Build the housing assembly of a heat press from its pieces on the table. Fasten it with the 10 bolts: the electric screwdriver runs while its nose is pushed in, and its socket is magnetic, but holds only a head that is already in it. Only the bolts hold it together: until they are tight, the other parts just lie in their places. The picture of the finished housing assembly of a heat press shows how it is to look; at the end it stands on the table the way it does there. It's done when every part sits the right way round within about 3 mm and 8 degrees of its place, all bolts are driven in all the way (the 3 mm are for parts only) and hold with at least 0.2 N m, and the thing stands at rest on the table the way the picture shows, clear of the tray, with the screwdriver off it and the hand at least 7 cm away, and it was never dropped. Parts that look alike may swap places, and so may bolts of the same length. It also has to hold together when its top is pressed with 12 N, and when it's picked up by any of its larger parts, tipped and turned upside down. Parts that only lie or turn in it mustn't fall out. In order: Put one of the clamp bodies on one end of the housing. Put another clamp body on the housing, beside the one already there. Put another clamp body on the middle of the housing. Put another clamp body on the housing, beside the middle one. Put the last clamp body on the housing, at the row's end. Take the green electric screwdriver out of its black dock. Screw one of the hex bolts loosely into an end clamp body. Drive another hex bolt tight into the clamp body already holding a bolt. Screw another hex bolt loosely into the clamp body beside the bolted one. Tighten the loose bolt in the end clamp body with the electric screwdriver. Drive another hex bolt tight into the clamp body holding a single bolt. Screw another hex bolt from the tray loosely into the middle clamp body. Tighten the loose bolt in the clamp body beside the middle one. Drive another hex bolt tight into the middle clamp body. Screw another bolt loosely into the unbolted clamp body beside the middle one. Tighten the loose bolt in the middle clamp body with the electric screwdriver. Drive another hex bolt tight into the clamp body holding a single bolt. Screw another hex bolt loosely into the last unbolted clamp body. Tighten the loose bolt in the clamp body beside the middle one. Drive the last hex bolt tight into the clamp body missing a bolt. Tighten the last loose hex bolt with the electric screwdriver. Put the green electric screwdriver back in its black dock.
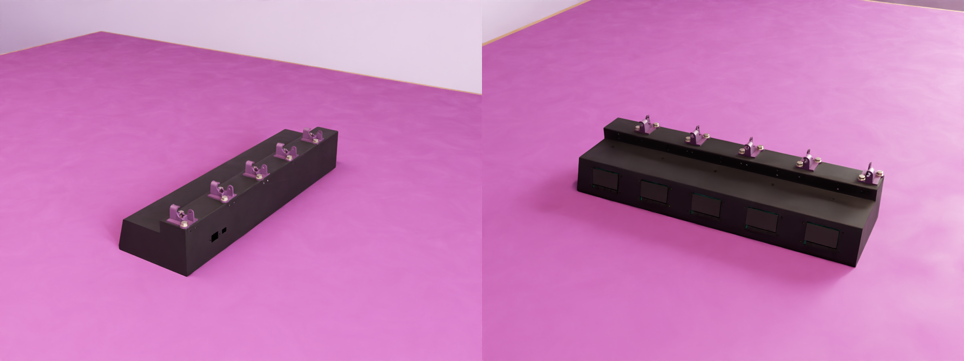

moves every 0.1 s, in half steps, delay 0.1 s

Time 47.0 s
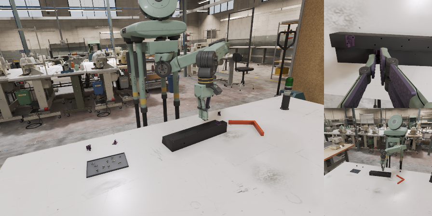C520 R545578440500600500415500448007e581511523

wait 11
R500502498
R505506491
R510512485
R512520482500500498500
R508526485
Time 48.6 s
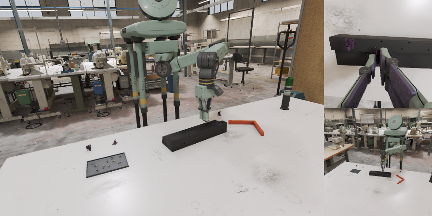C520 R546579439500600500415500448007e581512522

R503522492
R501516496
R502512498
R500510500
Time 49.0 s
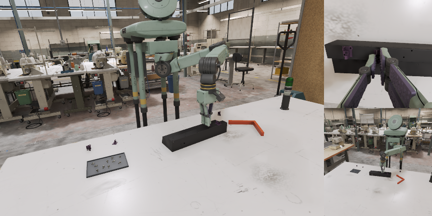C520 R547584436500600500415500448007e580514520

R500508500
R500506500
R500504500
hold
